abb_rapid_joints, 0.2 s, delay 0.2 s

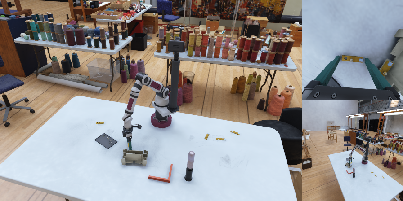R joints -22 42 111 -8 32 29, 349 139 14, -1 -1 -100, 25 97 -1, 80. Camera 774 1251 1174, -40 -73 -55, -88 48 0
MoveAbsJ [-21.8,42.0,110.9,-8.5,31.8,28.9], vmax, fine, tool0;
g_MoveTo 80.0;

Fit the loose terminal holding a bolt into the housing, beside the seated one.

MoveAbsJ [-21.8,42.1,111.2,-8.3,31.2,29.0], vmax, fine, tool0;
